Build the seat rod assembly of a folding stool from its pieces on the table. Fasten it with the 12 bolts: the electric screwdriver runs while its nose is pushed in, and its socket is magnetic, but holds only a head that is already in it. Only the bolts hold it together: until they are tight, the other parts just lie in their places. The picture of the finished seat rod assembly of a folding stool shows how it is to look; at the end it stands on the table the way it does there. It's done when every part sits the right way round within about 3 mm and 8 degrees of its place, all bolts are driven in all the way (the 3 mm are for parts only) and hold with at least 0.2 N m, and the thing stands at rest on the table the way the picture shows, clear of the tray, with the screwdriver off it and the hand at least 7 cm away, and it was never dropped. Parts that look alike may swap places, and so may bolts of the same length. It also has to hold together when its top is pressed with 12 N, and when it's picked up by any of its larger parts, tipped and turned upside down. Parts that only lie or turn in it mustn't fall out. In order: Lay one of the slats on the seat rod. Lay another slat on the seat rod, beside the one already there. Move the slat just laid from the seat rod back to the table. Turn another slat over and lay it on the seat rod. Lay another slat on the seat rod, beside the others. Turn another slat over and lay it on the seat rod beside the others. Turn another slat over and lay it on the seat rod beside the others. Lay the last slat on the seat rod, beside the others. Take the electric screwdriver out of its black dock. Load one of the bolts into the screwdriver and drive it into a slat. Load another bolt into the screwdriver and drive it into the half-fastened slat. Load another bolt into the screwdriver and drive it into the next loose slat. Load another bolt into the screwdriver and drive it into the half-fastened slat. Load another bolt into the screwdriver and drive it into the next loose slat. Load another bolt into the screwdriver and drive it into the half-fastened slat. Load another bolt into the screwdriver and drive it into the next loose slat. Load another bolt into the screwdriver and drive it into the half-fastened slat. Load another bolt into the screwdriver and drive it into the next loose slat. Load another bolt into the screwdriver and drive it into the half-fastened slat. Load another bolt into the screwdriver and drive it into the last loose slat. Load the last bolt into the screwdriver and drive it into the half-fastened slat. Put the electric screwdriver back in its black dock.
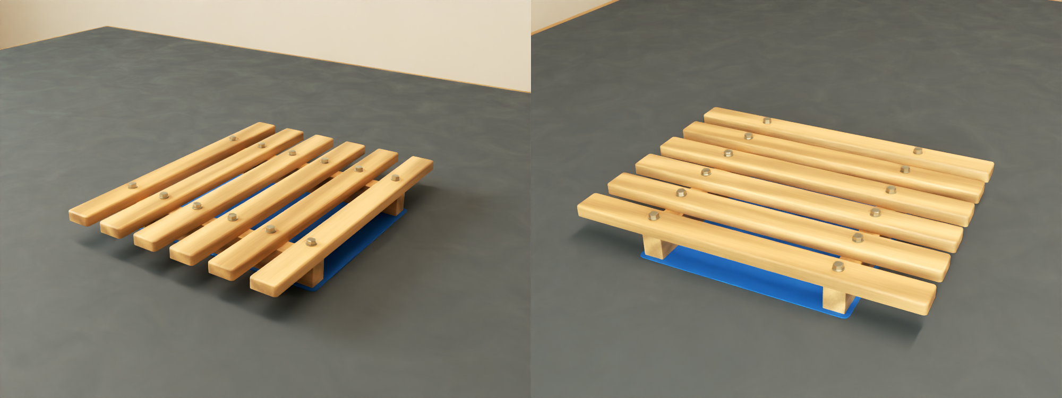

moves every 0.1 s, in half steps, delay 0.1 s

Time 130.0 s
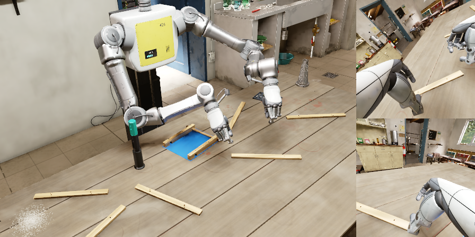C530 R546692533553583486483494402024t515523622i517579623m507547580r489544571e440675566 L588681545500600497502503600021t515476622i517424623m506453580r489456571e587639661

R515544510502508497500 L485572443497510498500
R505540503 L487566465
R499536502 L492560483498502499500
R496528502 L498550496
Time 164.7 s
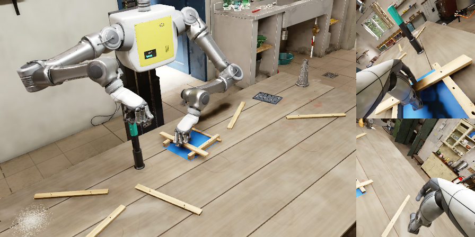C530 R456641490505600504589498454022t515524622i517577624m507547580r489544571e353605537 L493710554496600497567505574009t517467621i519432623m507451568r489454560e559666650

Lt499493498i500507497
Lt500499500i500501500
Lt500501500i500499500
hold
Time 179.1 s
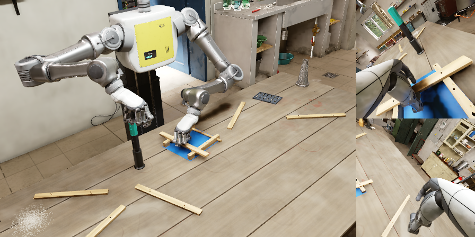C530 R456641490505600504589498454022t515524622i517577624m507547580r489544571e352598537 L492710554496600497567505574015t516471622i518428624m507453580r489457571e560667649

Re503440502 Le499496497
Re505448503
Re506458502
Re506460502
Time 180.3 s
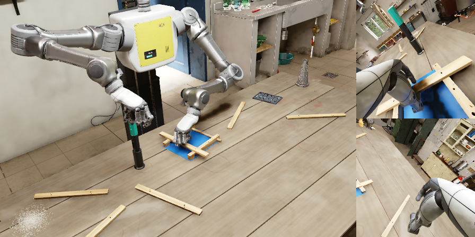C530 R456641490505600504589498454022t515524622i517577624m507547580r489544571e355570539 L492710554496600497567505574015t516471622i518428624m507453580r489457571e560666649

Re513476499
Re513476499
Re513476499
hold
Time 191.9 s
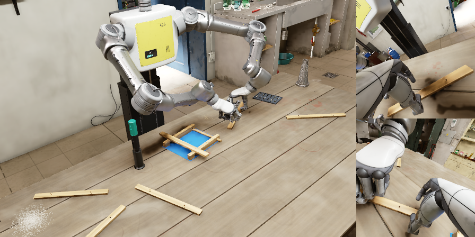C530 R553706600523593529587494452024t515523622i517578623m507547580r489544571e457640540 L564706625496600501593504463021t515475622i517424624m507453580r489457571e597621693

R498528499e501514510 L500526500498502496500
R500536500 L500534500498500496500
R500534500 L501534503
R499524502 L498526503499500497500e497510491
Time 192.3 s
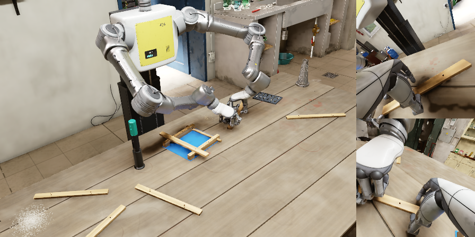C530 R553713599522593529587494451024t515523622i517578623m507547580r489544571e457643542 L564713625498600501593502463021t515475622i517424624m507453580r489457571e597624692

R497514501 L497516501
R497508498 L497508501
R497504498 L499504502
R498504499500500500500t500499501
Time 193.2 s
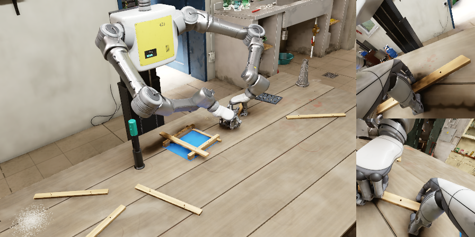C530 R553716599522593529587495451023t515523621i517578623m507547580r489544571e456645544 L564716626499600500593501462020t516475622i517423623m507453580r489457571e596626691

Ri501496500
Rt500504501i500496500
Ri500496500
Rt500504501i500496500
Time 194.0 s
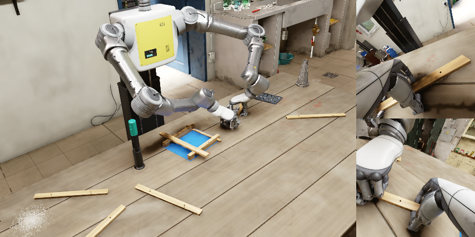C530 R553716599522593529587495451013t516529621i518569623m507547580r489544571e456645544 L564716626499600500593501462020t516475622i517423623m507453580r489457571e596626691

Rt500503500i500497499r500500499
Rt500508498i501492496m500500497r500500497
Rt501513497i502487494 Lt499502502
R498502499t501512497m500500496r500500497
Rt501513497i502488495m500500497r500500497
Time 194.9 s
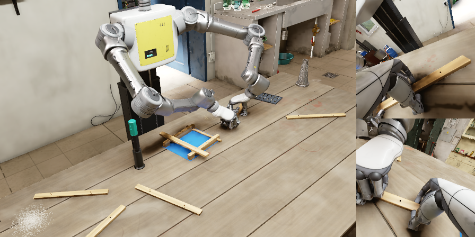C530 R553716599522593529587494451010t517531621i518566623m507547573r489544565e456645544 L564716626499600500593501462020t515475622i517423623m507453580r489457571e596626691

Rt501512497m500500497r500501497
Rt501513497m500500497r500501497 Lt499503501
Rt501513497m500501497
Rt501513497r500501499
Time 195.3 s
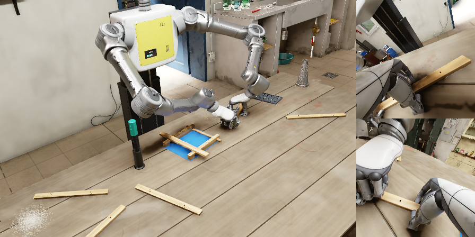C530 R553716599522593529587494451010t517531621i518566623m507547570r489545561e456645544 L564716626499600500593501462020t515475622i517423623m507453580r489457571e596626691

Rt501512497
Rt501512497
Rt501513497
R498498499t501513497
R498496499t501513497
R498492499t501513497
R498490499t501513497
R497490501t501513496 Lt499504501
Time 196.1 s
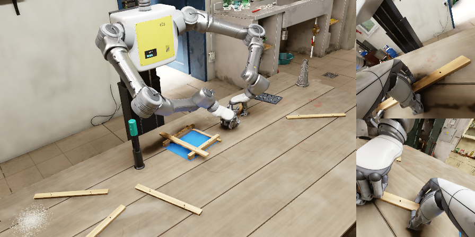C530 R553716599522593529587494451010t517531622i518566623m507548568r489546561e456645544 L564716626499600500593501462020t515475622i517423623m507453580r489457571e596626691

Rt501512496
Rt501512496
Rt501512496 Lt500499501i500502500
Rt501512496 Lt501495500i501505500
Rt501512496
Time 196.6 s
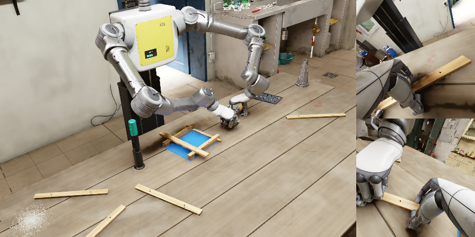C530 R553715599522593529587494451010t517531622i518566623m507548568r489546561e456645543 L564716626499600500593501462021t515475622i517424623m507453580r489457571e596626691

Rt501512496 Lt501495500i501505500
Rt501512496 Lt500496500i500505500
Rt501512496 Lt500496500
Rt501512496 Lt501496500i499500500
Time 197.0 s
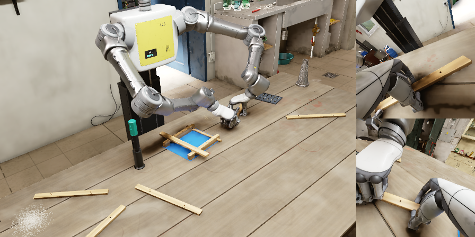C530 R553715599522593529587494451010t517531621i518566623m507548568r489546561e456645543 L564716626499600500593501462013t516470622i518429624m507453580r489457571e596626691

Rt501512496 Lt500499500i500499500
Rt501512496 Lt500496499i501506498m500500499r500500499
Rt501512496 Lt500492498i502511496m500500497r500500497
Rt501512496 Lt501488496i503515494m500500496
Rt501512496 Lt501488496i502513495r500500497
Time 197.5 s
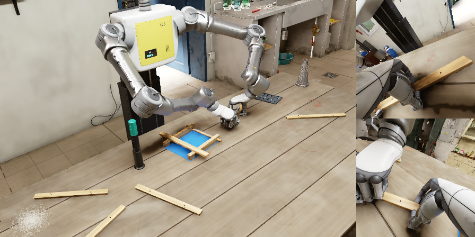C530 R553715599522593529587494451010t517531621i518566623m507548568r489546561e456645543 L564717626499600500593501462009t517468622i518431623m507453578r489457570e596626691

Rt501512496 Lt501487496m500500497r500500497
Rt501512496 Lt501487497m500500497r500500497
Rt501512496 Lt501487497m500500497r500500497
Rt501512496 Lt501487497m500500497r500499497
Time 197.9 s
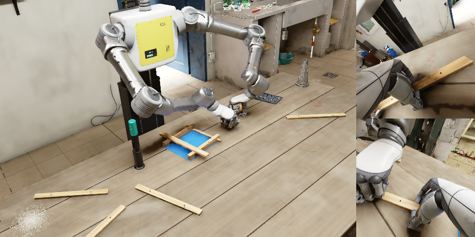C530 R553715599522593529587494451010t517531621i518566623m507548568r489546561e456645543 L564717626499600500593501462009t517467621i518432623m507453574r489457566e596626691

Rt501512496 Lt501488496m500500497r500499497
Rt501512496 Lt501488496m500500497r500499497
Rt501512496 Lt501488496m500499497
Rt501512496 Lt501488496r500499498
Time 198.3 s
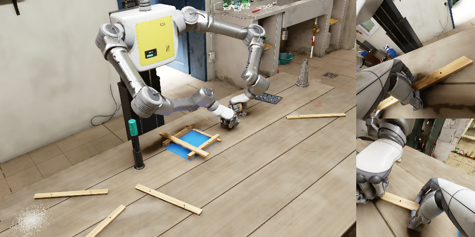C530 R553715599522593529587494451010t517531621i518566623m507548568r489546561e456645543 L564717626499600500593501462008t517467621i518432623m507453570r489455562e596626691

Rt501512496 Lt501488496
Rt501513496 Lt501488496m500499499r500498499
Rt501513496 Lt501488497
Rt501512496 Lt501488497
Rt501512496 Lt501488497
Rt501513496 Lt501488496
Rt501513496 Lt501488496
Rt501513496 Lt501488496
Rt501513496 Lt501488496
Rt501513496 Lt501488496
Rt501513496 Lt501488497
Rt501513496 Lt501488497
Rt500507498i501494498 Lt501488497
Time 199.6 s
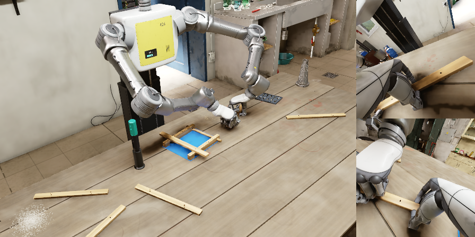C530 R553715599522593529587494451010t517531621i518566623m507548568r489546561e456645543 L564717626499600500593501462009t517467621i518432623m507451568r489453560e596626691

Rt500501500i500499500 Lt501488496
Rt500499500i500501500 Lt501488496
Lt501488496
Rt500499500 Lt501488496
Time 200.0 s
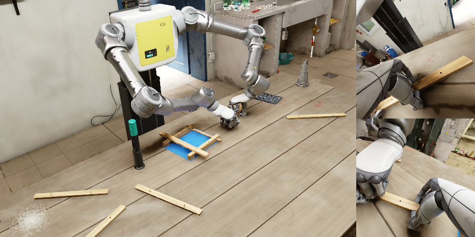C530 R553715599522593529587494451012t516530622i518568624m507548568r489546561e456645543 L564717626499600500593501462009t517467621i518432623m507451568r489453560e596626691

Rt500499500i500501500 Lt501488497
Rt499495500i499504500 Lt501488497
Rt498491500i498512499m500499505r500498505 Lt501488497
Rt499493500i499510500m500498508r500497507 Lt501488496
Rt499497500i499506500m500499509r500498507 Lt501488496
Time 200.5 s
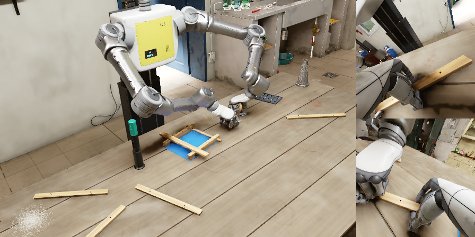C530 R553715599522593529587494451019t516525622i518573623m507548569r489545562e456645543 L564717626499600500593501462009t517467621i518432623m507451568r489453560e596626691

Rt500501500m500500507r500500506 Lt501488496
Rr500500504 Lt501488496
Lt501488497
Rm500500501 Lt501488497
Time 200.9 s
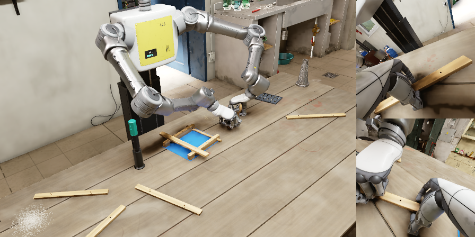C530 R553715599522593529587494451024t515522622i517579623m507547579r489544570e456645543 L564717626499600500593501462009t517467621i518432623m507451568r489453560e596626691

R498494499 Lt501488497
R499486502 Lt501488496
R499472502e509480489 Lt501488496
R497458501 L500496500t501488496
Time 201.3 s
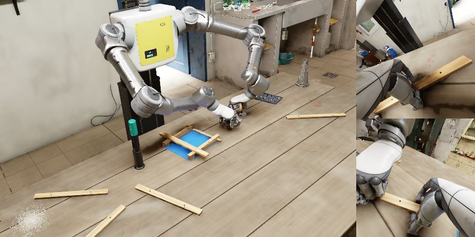C530 R553714599523593529587494451024t515523622i517579623m507547580r489543571e456644543 L564717626499600500593501463009t517467621i518432623m507451568r489453560e596626691

R497444501 L500490500t501488497
R496430500e511454479 L498484499t501488496
R497424498 L496476500t501488496
R497424501 L496468500t501488496
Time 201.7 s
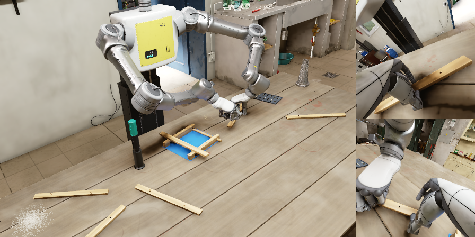C530 R553702599523593529587494451024t515523622i517579623m507547580r489543571e458637539 L565715626499600500593501463009t517467621i518432623m507451568r489453560e596626692

R497430501t500501500i500499500e513450484 L497466501t501488496
R495444497t500504500i500496499m500500499r500500499 L499468502t501488496
R484456485499500502500t500507499i501493498m500500496r500500497 L492468497502498501500t501488496
R459460460498500503500t500500501i500500501m500500501r500500501e466458464 L483462486501494503500t501488497
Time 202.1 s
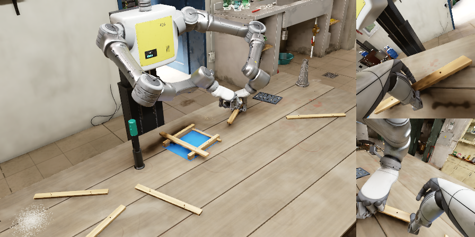C530 R553688599523593529587494451022t515524622i517578623m507547580r489543571e460627535 L565708626499600500593501463009t517467621i518432623m507451568r489453560e597622693

R440462438496500502500t500498500i500503501 L470464473499486502500t501488497
R434466429495498504500r500500502e430450453 L457478460499478502500t501488497
R432468425495498504500t500498500i500501500 L448492452500474504500t501488496
R431468422495500504500e419442460 L444496450500474504500t501487496
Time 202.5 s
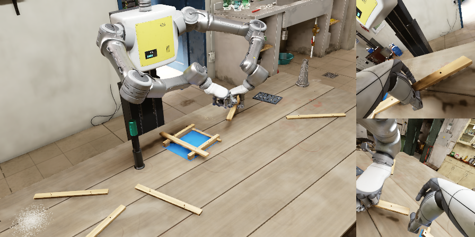C530 R542680587521594526587494451021t515525622i517578624m507547580r489543571e448618526 L559702620498600500596502472009t517467622i518432623m507451568r489453560e598620692

R429470421495500504500 L443498452500472504500t501487496
R428468423494500506500 L446496451497472505500t501488496
R427468425494500506500e411440476 L448496452497472505500t501488496
R428468427495498504500 L447494454498472503500t501488496e495518478
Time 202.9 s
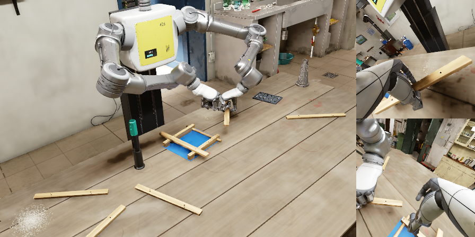C530 R527673570518596523587495451022t515524622i517578623m507547581r489543571e429607518 L548702609494600499600505492009t517467621i518432623m507451568r489453560e596625687

R428468427495498504500 L445494455498472503500t501488496
R429466426495500504500 L444494454497472505500t501488496
R431468427495500504500e411438505 L444496454497472505500t501488496
R435466427494500506500 L448496452498472503500t501488496
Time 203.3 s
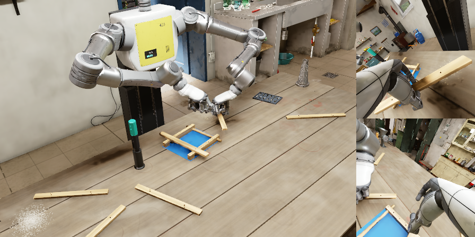C530 R512666554516597519588495452022t515524622i517578623m507547581r489543571e408594516 L537701598492600497599509513009t517467621i518432623m507451568r489453560e595630682

R437468428494500506500 L449498450498472503500t501488497
R435472427495500504500 L446500451497472505500t501488497
R433470426495500504500 L445498453495472504500t501488497
R428470430495500504500 L444498454496472502500t501488496e480550475
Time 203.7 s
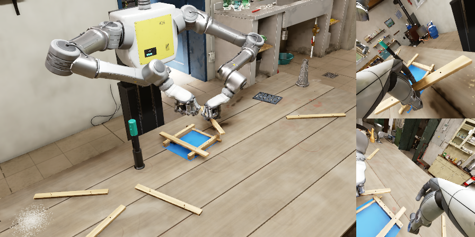C530 R498660537513598515588496452022t515524622i517578623m507547581r489543571e389582519 L526700587489599495594512533009t517467621i518432623m507451568r489453560e591635677

R430468431495500504500e431452537 L445498455498472503500t501488496
R432470428494500506500 L448496455497472505500t501488496
R436468426494500506500 L449494453497472505500t501488496
R436468426495498504500 L449498453498472503500t501488496
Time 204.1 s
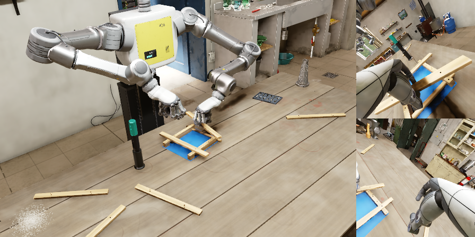C530 R484654523511599512588496453022t515524622i517578623m507547581r489543571e373572527 L516700578488599493586514549009t517467621i518432623m507451568r489453560e586646671

R433466426493498503500 L448498452496472502500t501488496
R433466426492500505500e464470529 L448500452496474502500t501488496
R436468430494502506500 L455508459496476502500t501488497
R440468435494500506500 L468520472497482501500t501488497
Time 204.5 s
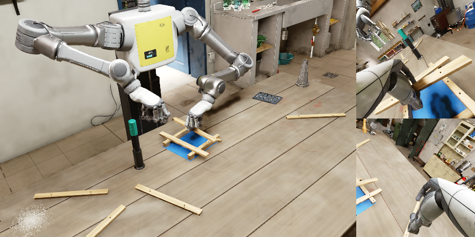C530 R468647504508599507588496454022t515524622i517578623m507547581r489543571e362566535 L504699566487599489572517567009t517467621i518432623m507451568r489453560e574659665

R448472445 L483528486497490501500t501488497
R464478460496500502500 L493526496t501488496
R481486478496500502500 L499518502498498499500t501488496
R491492492 L501508503t501488496
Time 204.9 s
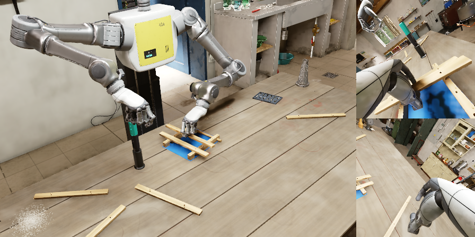C530 R456642491506600505589497454022t515524622i517578623m507547581r489543571e357563540 L500704562487598487566519573009t517467622i518432623m507451568r489453560e566666664

Lt501488496
Lt501488496
Lt501488496
Lt501488496
Lt501488497
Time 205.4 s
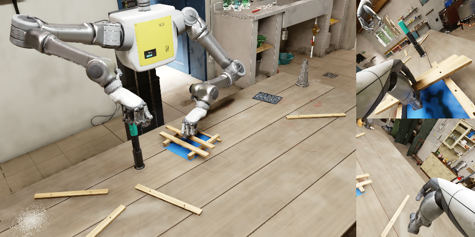C530 R455641490505600504589497454022t515524622i517578623m507547581r489543571e357563540 L500706562487598487566518573009t517467621i518432623m507451568r489453560e565667665

Lt501488497
Lt501488497
Lt501488496
Lt501488496
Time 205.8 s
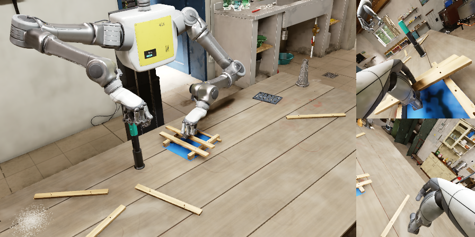C530 R455641490505600504589497454022t515524622i517578623m507547581r489543571e357563540 L500706562487598487566518573009t517467622i518432623m507451568r489453560e565667665

Lt501488496
Lt501488496
Lt501488496
Lt501488496
Lt501488496
Lt501488497
Lt500488497
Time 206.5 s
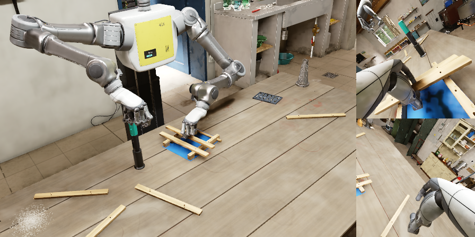C530 R455641490505600504589497454022t515524622i517578623m507547581r489543571e357563540 L500706562487598487566518573009t517467621i518432623m507451568r489453560e565667665

Lt500488497
Lt501488496
Lt501488496
Lt501488496
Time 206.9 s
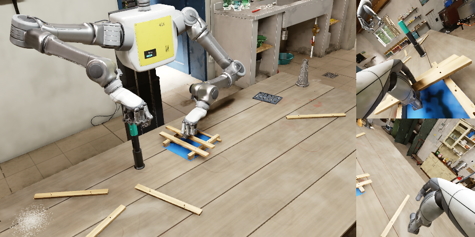C530 R455641490505600504589497454022t515524622i517578623m507547581r489543571e357563540 L500706562487598487566518573009t517467622i518432623m507451568r489453560e565667665

Lt501488496
Lt501488496
Lt501488496
Lt500488496
Lt500488497
Lt500488497
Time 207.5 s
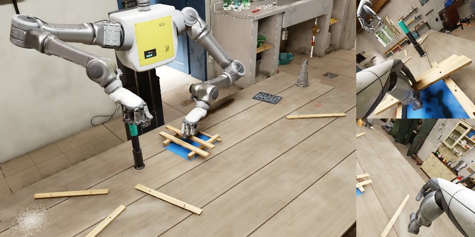C530 R455641490505600504589497454022t515524622i517578623m507547581r489543571e357563540 L500706562487598487566518573009t517467621i518432623m507451568r489453560e565667665

Lt500488496
Lt501488496
Lt501488496
Lt500488496
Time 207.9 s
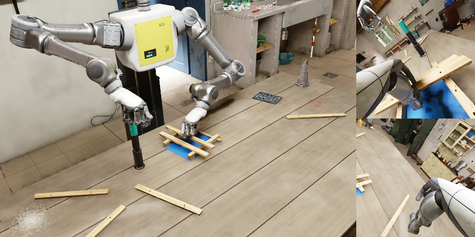C530 R455641490505600504589497454022t515524622i517578623m507547581r489543571e357563540 L500706562487598487566518573009t517467621i518432623m507451568r489453560e565667665

Lt500488496
Lt500488496
Lt500488497
Lt500488497
Lt500488496
Lt501488496
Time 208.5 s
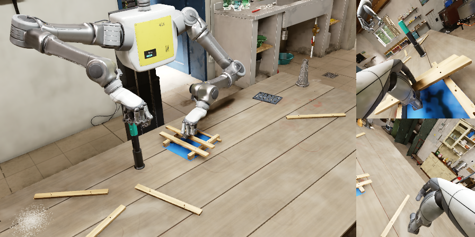C530 R455641490505600504589497454022t515524622i517578623m507547581r489543571e357563540 L500706562487598487566518573009t517467622i518432623m507451568r489453560e565667665

Lt501488496
Lt500488496
Lt500488496
Lt500488496
Lt500488497
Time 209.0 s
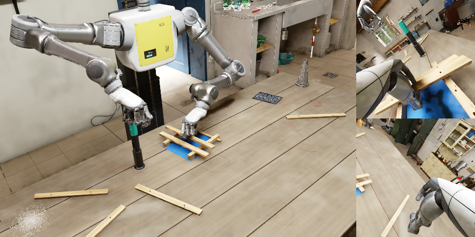C530 R455641490505600504589497454022t515524622i517578623m507547581r489543571e357563540 L500706562487598487566518573009t517467621i518432623m507451568r489453560e565667665

Lt500488497
Lt500488496
Lt501488496
Lt501488496
